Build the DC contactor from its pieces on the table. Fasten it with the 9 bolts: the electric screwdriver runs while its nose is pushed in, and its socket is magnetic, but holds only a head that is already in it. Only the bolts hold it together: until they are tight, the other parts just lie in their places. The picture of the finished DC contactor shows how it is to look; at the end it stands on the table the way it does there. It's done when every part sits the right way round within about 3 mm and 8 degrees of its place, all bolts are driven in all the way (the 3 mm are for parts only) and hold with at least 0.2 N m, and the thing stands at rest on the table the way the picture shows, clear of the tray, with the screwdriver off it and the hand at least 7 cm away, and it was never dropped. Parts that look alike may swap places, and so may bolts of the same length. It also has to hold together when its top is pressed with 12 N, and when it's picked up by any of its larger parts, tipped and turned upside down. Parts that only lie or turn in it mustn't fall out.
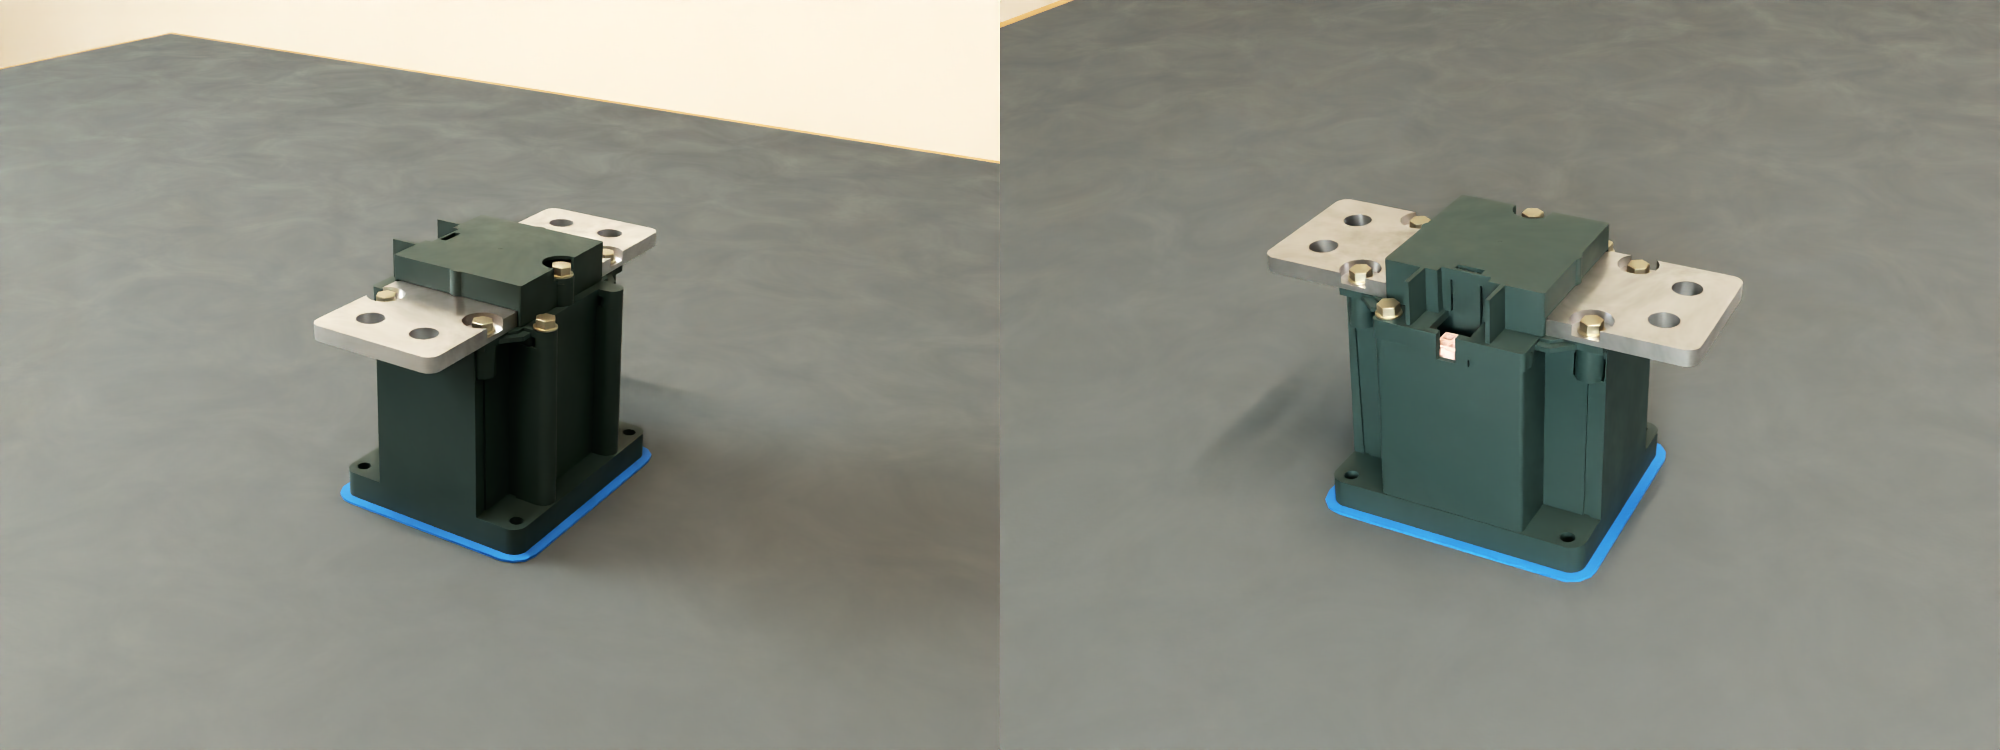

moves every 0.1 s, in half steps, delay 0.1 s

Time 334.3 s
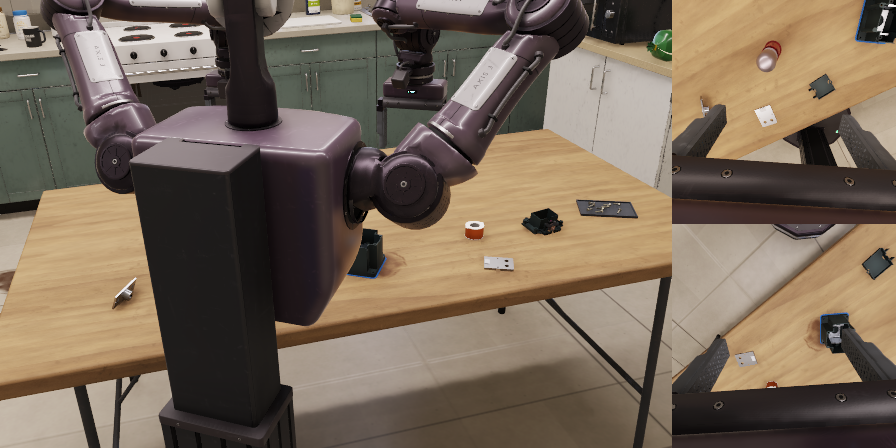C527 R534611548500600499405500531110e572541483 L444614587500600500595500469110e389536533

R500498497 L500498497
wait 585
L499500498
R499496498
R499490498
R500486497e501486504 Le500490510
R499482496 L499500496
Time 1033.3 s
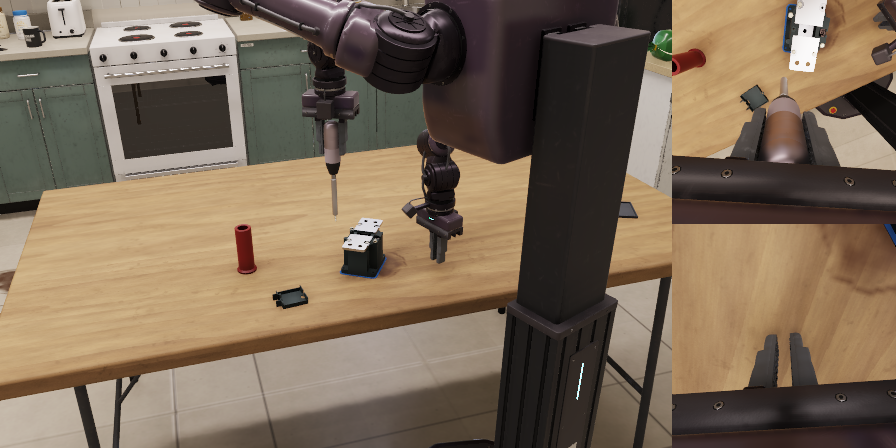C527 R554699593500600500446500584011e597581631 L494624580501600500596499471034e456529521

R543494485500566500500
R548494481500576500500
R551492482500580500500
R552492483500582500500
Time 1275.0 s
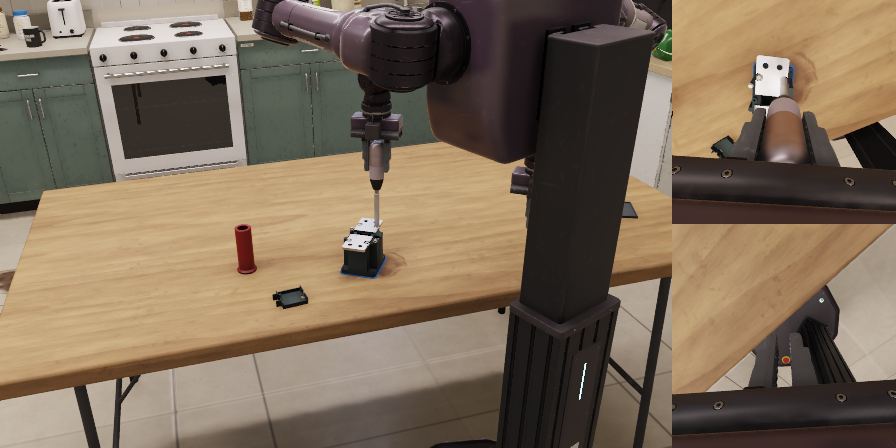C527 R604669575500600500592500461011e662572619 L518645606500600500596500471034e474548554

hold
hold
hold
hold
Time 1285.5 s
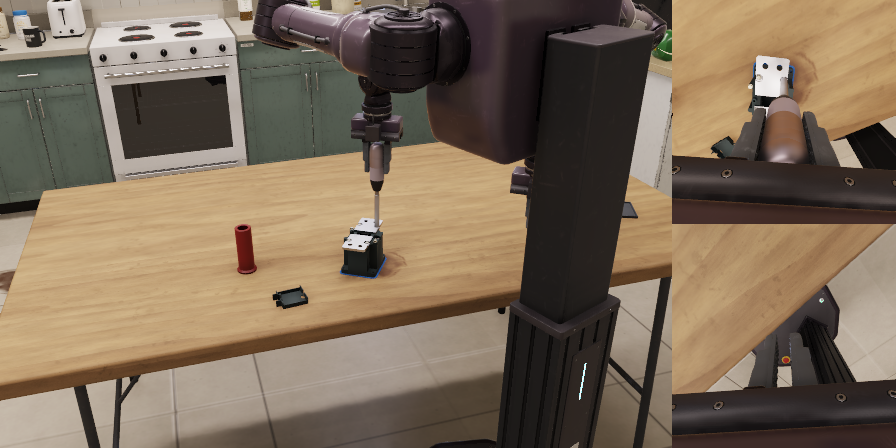C527 R604669575500600500592500461011e662572619 L518646606499600500596500471034e474550554

hold
hold
hold
hold
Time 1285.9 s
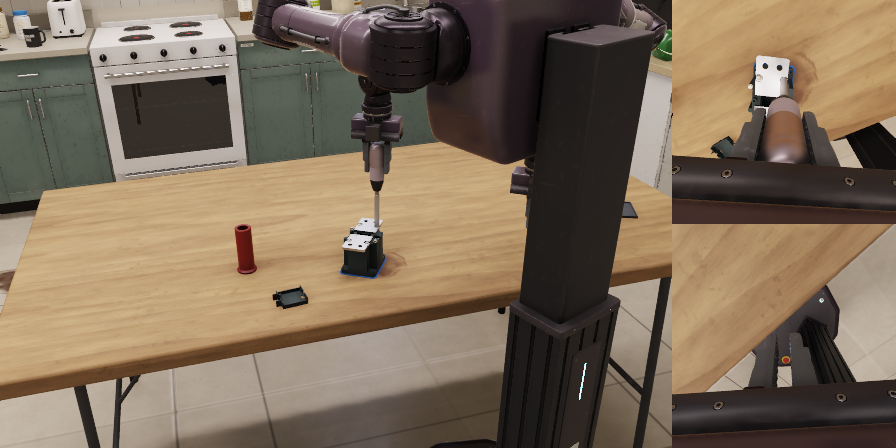C527 R604669575500600500592500461011e662572619 L518646606499600500596500471034e474550554

hold
hold
hold
hold
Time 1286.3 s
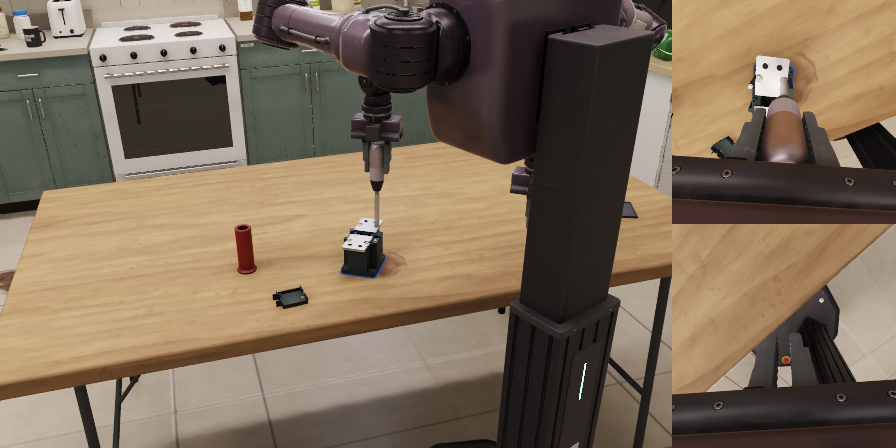C527 R604669575500600500592500461011e662572619 L518646606499600500596500471034e474550554

hold
hold
hold
hold
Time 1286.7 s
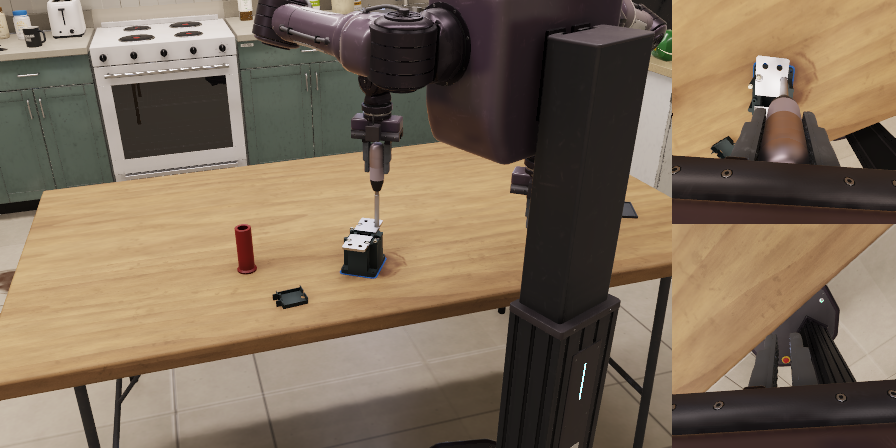C527 R604669575500600500592500461011e662572619 L518646606499600500596500471034e474550554

hold
hold
hold
hold
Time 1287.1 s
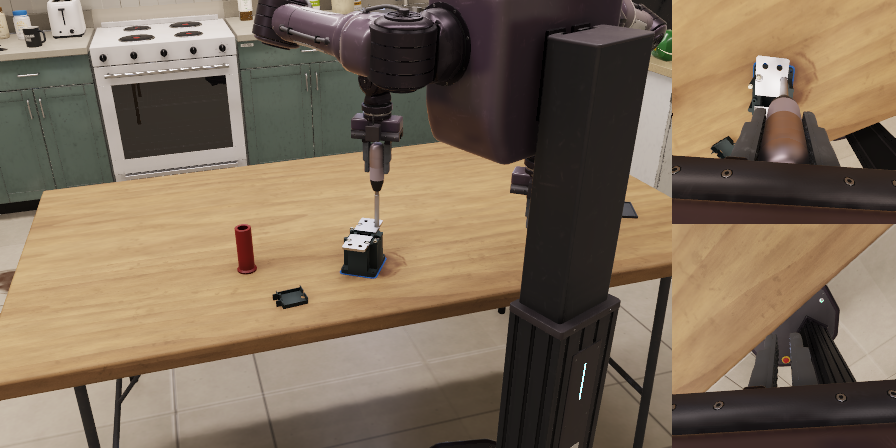C527 R604669575500600500592500461011e662572619 L518646606499600500596500471034e474550554

hold
hold
hold
hold
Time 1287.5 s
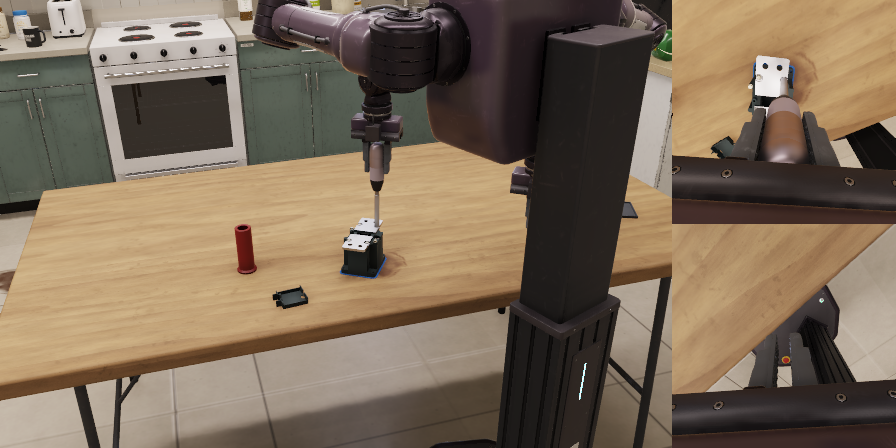C527 R604669575500600500592500461011e662572619 L518646606499600500596500471034e474550554

hold
hold
hold
hold
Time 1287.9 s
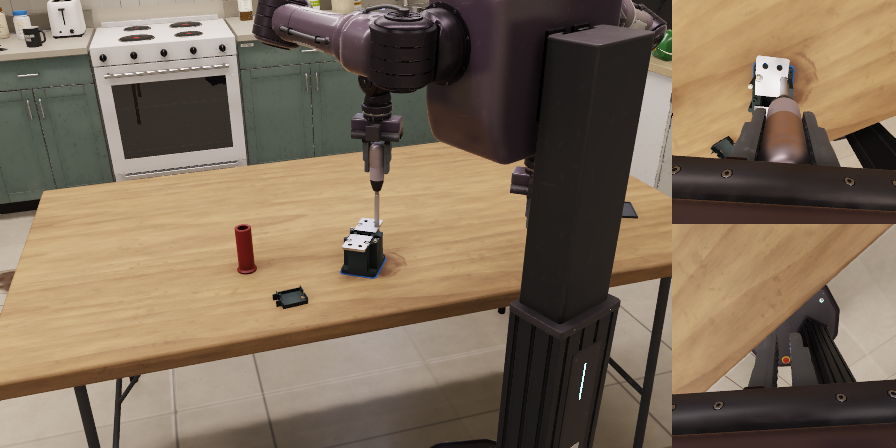C527 R604669575500600500592500461011e662572619 L518646606499600500596500471034e474550554

hold
hold
hold
hold
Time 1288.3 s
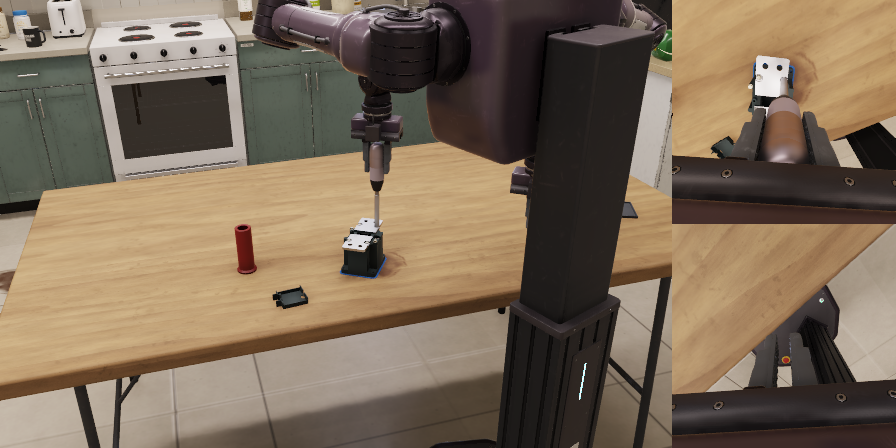C527 R604669575500600500592500461011e662572619 L518646606499600500596500471034e474550554

hold
hold
hold
hold
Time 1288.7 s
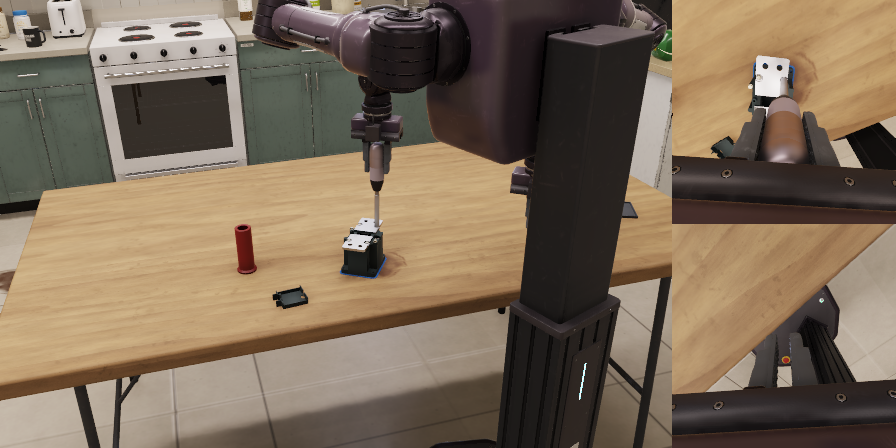C527 R604669575500600500592500461011e662572619 L518646606499600500596500471034e474550554

hold
hold
hold
hold
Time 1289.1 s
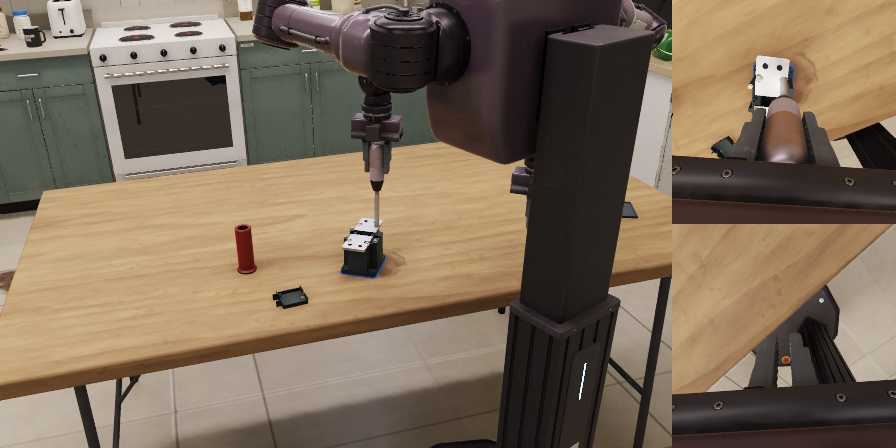C527 R604669575500600500592500461011e662572619 L518646606499600500596500471034e474550554

hold
L499500496e503494500
Re498500501 L499496496e504486502
L499494496e504484502
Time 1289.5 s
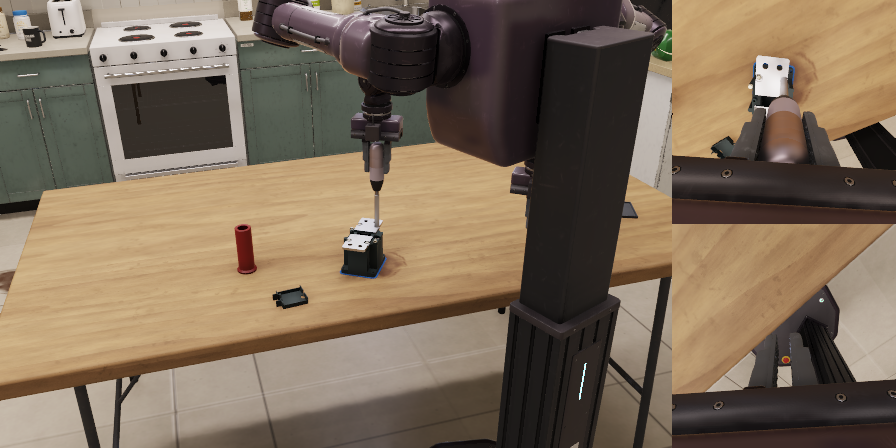C527 R603669575500600500592500461011e662573619 L518646606500600500596500471034e474549554

L499494496
L499490496
hold
L499492496
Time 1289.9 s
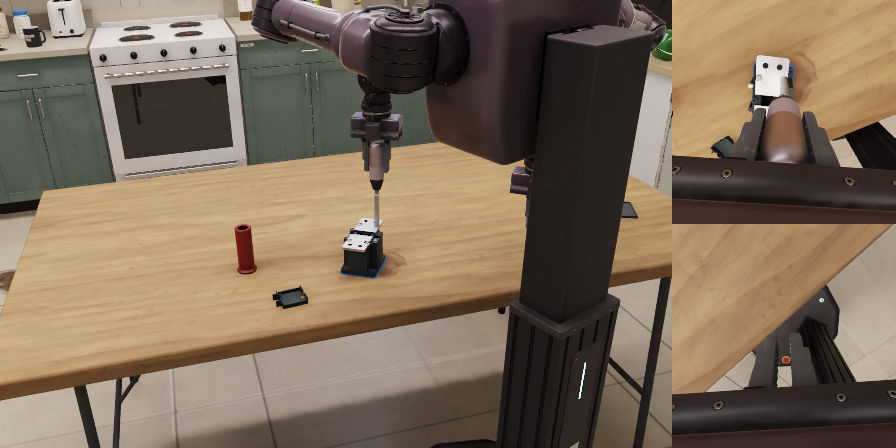C527 R603669575500600500592500461011e662573619 L518645606500600500596500471034e474547554

hold
hold
hold
hold
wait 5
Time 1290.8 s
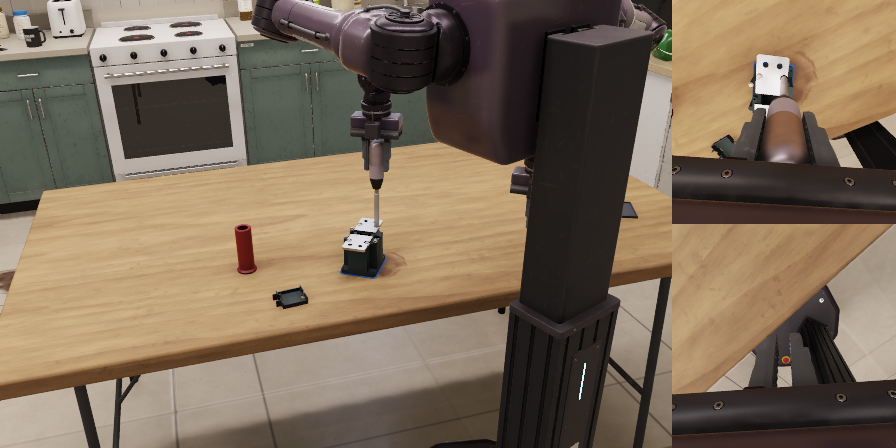C527 R603669575500600500592500461011e662573619 L518644606500600500596500471034e474547554

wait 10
L500496497
hold
L502496499
hold
hold
hold
hold
hold
hold
hold
L499502496
L499506496
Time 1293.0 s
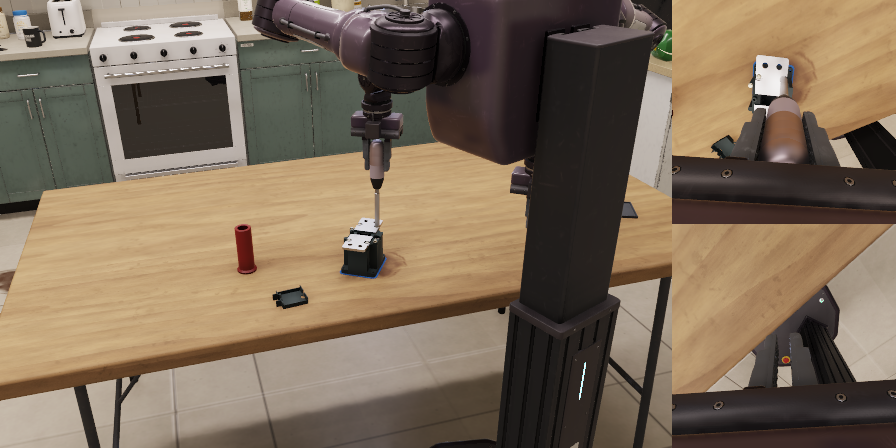C527 R604669575500600500592500461011e662573619 L519644606500600500596500471034e474547554

L500504497
L500500497
L500504497
hold
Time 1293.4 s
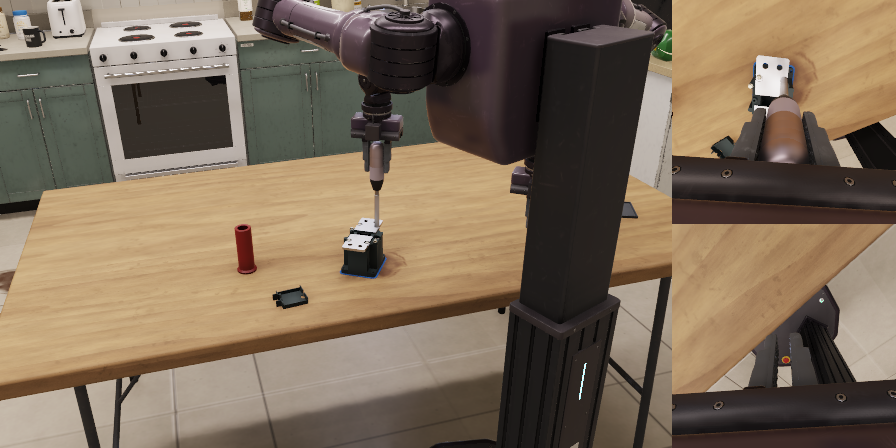C527 R604669575500600500592500461011e662573619 L518645606500600500596500471034e474547554

hold
hold
hold
hold
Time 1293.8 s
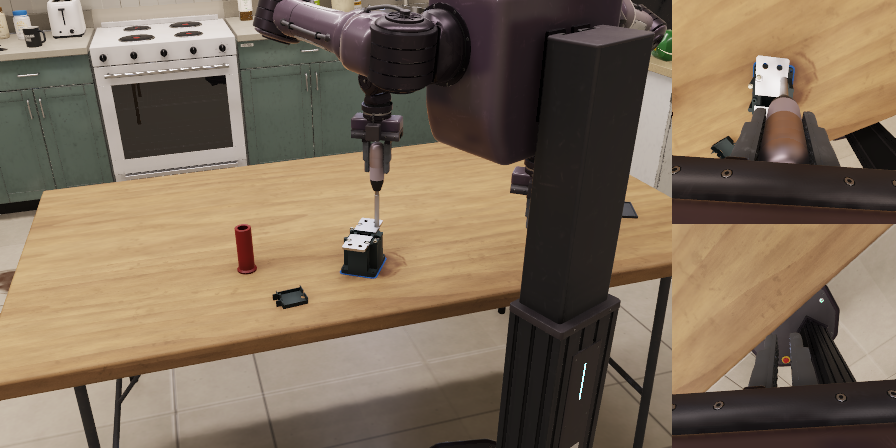C527 R604669575500600500592500461011e662573619 L518646606499600500596500471034e474548554

L499504496e492534496
hold
hold
hold
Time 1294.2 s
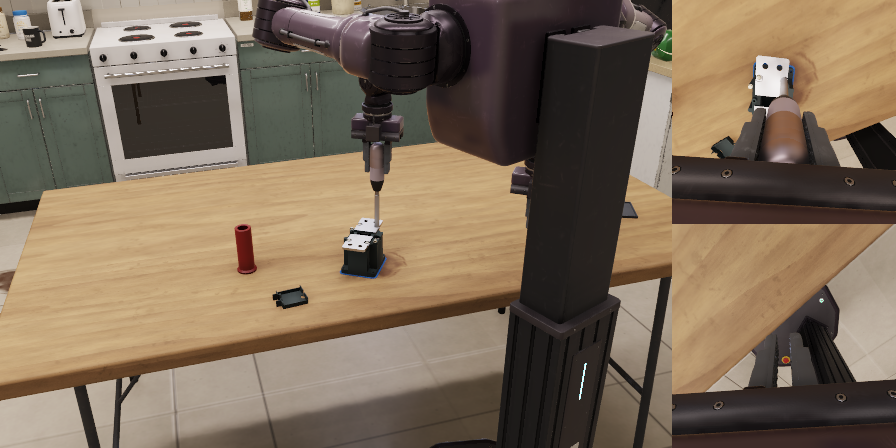C527 R604669575500600500592500461011e662573619 L519646606499600500596500471034e474551554

hold
L500504497
hold
hold
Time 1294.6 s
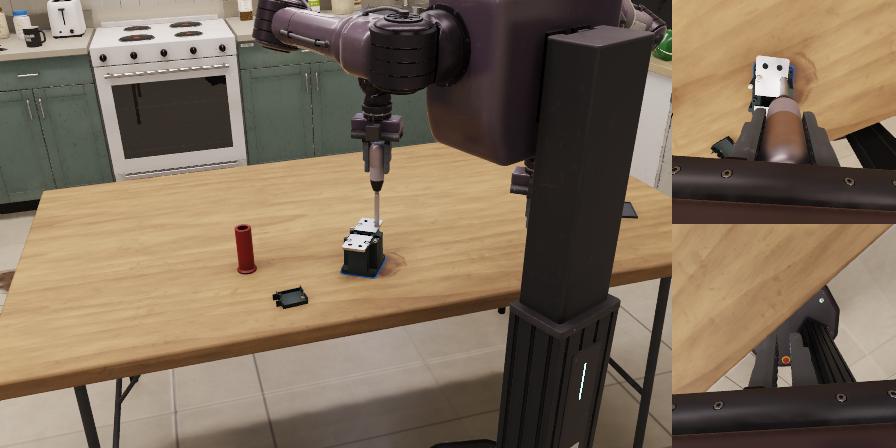C527 R604669575500600500592500461011e662573619 L519646606499600500596500471034e474551554

L499506496
hold
hold
hold
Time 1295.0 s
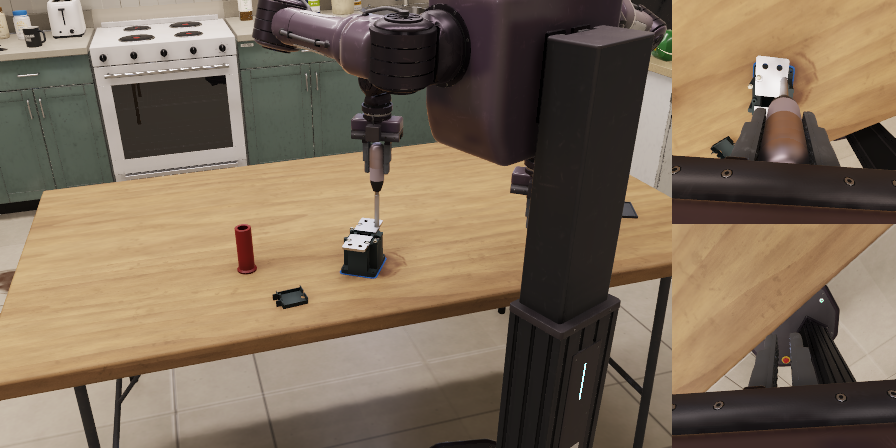C527 R604669575500600500592500461011e662573619 L518646606499600500596500471034e473552554

hold
hold
hold
hold
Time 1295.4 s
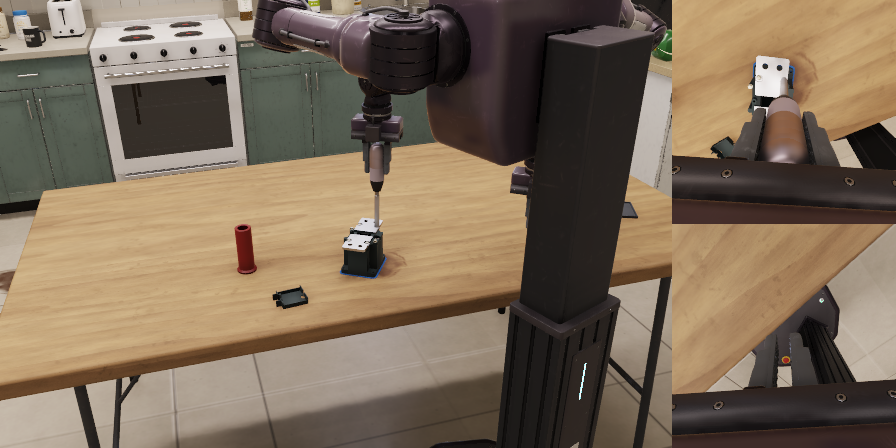C527 R604669575500600500592500461011e662573619 L518646606499600500596500471034e473552554

hold
hold
hold
hold
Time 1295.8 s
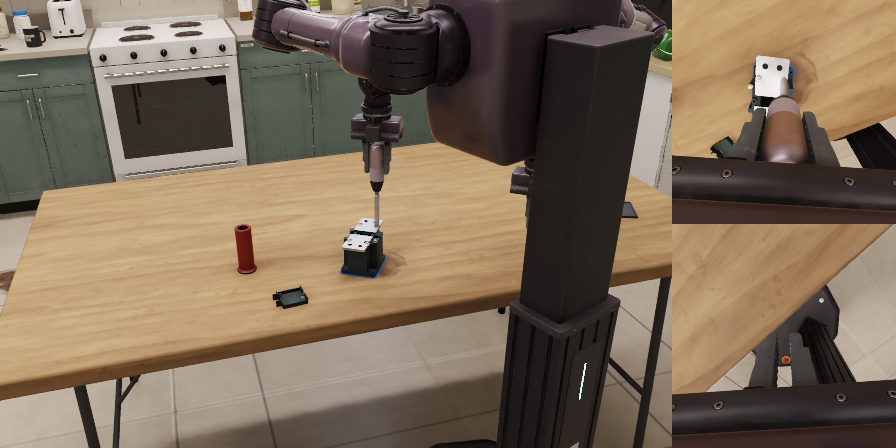C527 R604669575500600500592500461011e662573619 L518646606500600500596500471034e473552554

L500506497
hold
hold
hold
hold
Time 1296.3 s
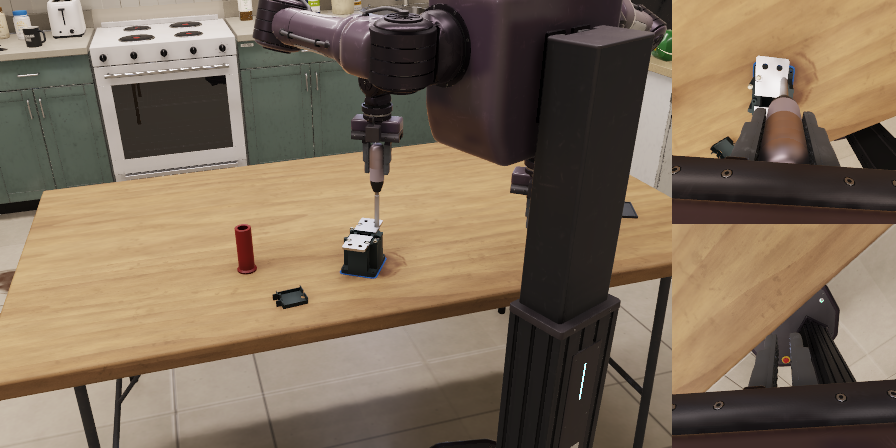C527 R604669575500600500592500461011e662573619 L518646606499600499596500471034e474552554

L499504496
hold
hold
hold
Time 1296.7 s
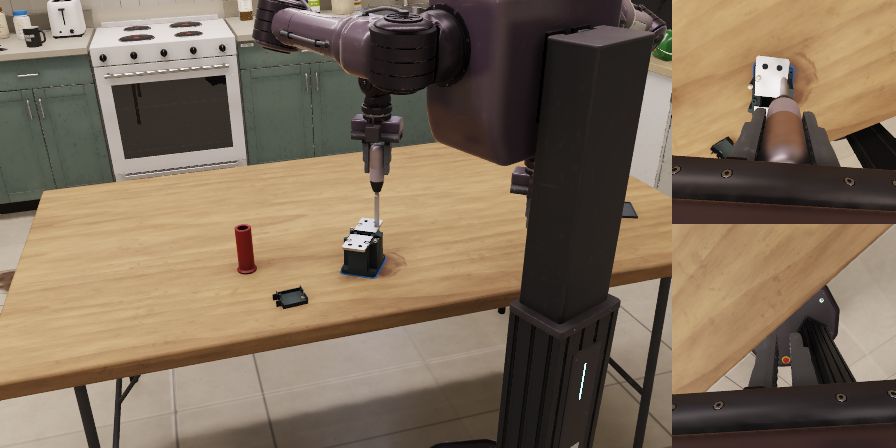C527 R604669575500600500592500461011e662573619 L518646606500600500596500471034e473552554

hold
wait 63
R498500501
R494502509 L499502496e502496503
R488502521e492496506 L499498496
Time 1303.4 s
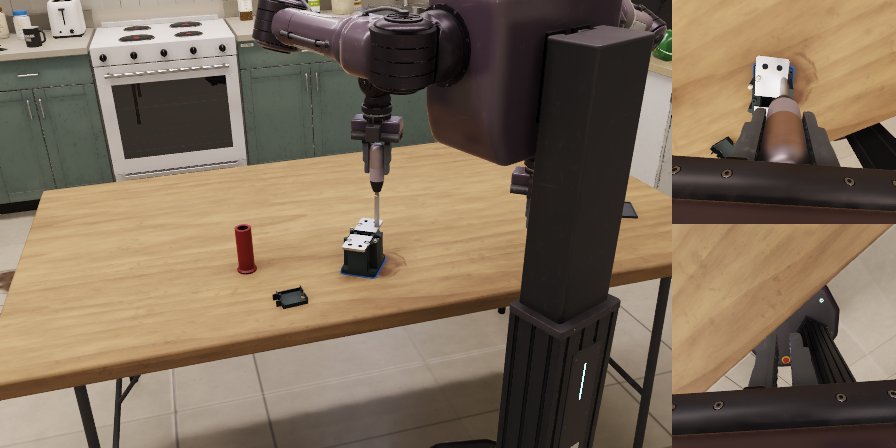C527 R603669575500600500592500461011e662573619 L518646606500600500596500471034e473552554

R478504538 L499492496e504482502
R469504553 L497482495e504468499
R460504565 L491472494e502460496
R457508571 L480466492e496460491
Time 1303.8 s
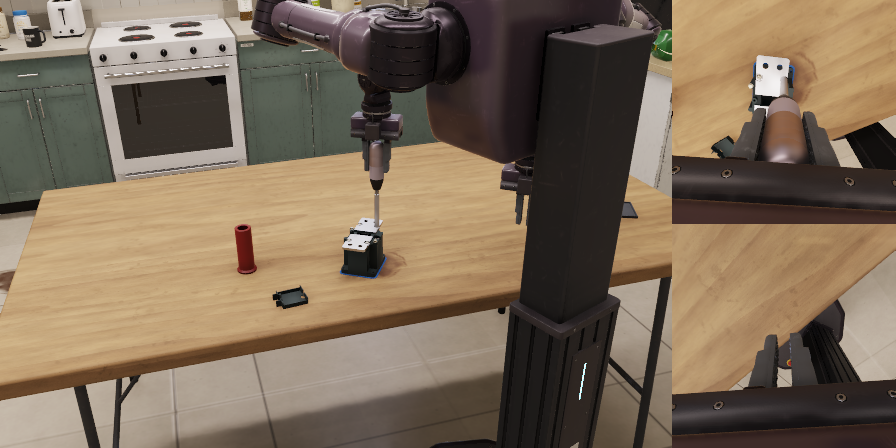C527 R599670584500600500592500461011e659573622 L518645606500600500596500471034e474548554

R455506575 L464462494
R458508576 L447466491
R459504575 L425472487
R460500572 L411480481e468482454
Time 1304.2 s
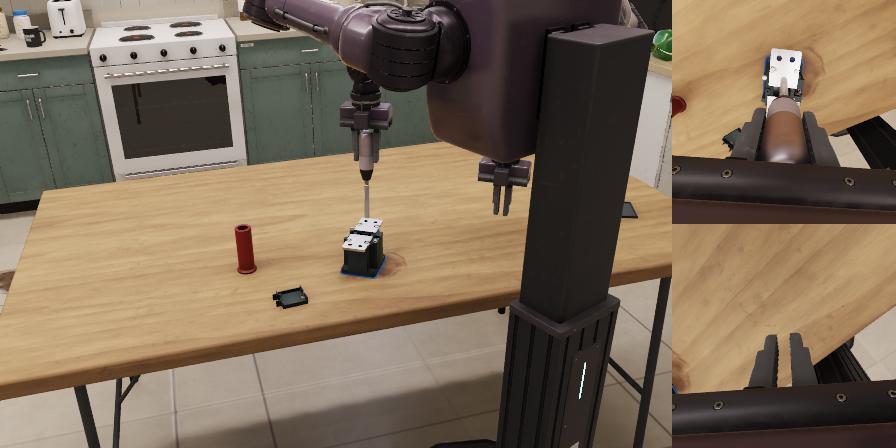C527 R590672601500600499592500461011e654572625 L511637605500600500596500471034e470541549

R464502564 L402482478
R472506551 L400480479
R480504534 L400480482
R488502518 L400482487e483488468
